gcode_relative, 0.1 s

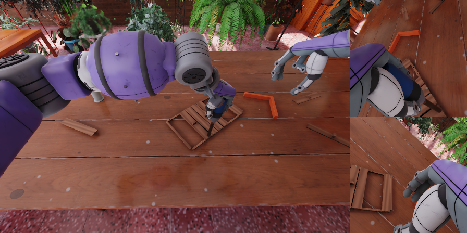R 485 -300 253, 0 0 -100, 98 21 0, 48, tips 15 15 124, 24 78 125, 6 78 125, -10 40 66. L 466 -129 153, 2 1 -100, -50 87 0, 27, tips 15 -26 124, 21 -69 125, 4 -67 124, -12 -64 122. Base. Head -1 50. Camera 183 -1 476, 64 -1 -77, -1 -100 0

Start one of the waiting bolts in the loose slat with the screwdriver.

T1 G91 G1 X0.0 Y0.0 Z0.0 A0.0 B0.0 C0.0 S47.4
T2 G91 G1 X-1.0 Y-0.9 Z0.3 A0.0 B0.0 C0.0 S12.4
